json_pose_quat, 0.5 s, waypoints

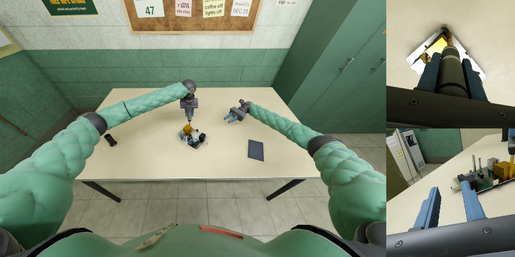R 776 -246 121, -57 82 -5, 82 58 0, 31. L 807 15 145, 3 0 -100, 0 -100 0, 29. Base. Head -1 47. Camera 144 -4 733, 67 -1 -74, -1 -100 0
{"right": {"position": [0.776, -0.246, 0.121], "rotation": [0.610, -0.333, -0.645, -0.318], "gripper": 0.031}, "left": {"position": [0.807, 0.015, 0.145], "rotation": [0.000, -1.000, -0.001, -0.013], "gripper": 0.029}, "base": [0.000, 0.000, 0.000], "head": [-0.011, 0.825]}

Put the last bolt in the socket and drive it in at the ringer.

{"right": {"position": [0.776, -0.246, 0.120], "rotation": [0.609, -0.334, -0.646, -0.318]}, "left": {"position": [0.807, 0.015, 0.139], "rotation": [-0.001, -1.000, -0.001, -0.015], "gripper": 0.000}}
